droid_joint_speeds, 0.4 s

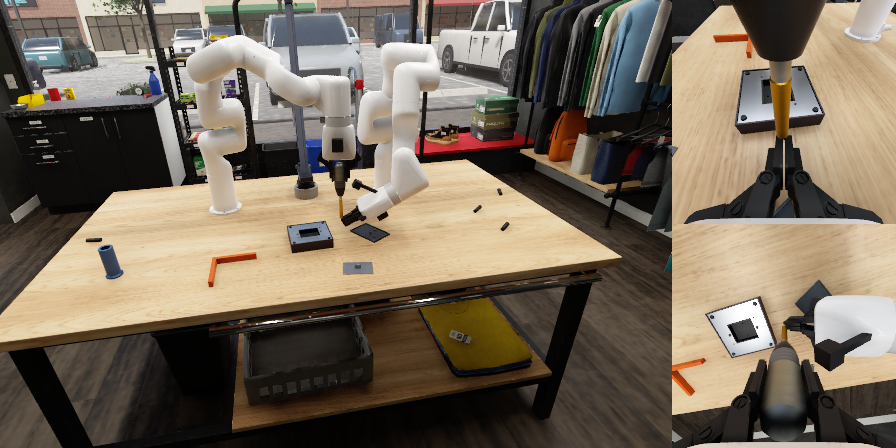R joints 22 13 32 104 -8 66 -110, 394 79 226, 1 -1 -100, 24 97 0, 36. L joints -10 16 17 144 78 58 -155, 395 106 65, -8 -87 -48, -100 9 0, 2. Camera 1522 -112 629, -88 14 -45, 17 98 -4

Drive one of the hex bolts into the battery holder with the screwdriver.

[-0.02, -0.01, 0.03, 0.01, 0.01, 0.00, -0.23, 1.00, 0.00, 0.00, 0.00, 0.00, 0.00, 0.00, 0.00, 1.00]
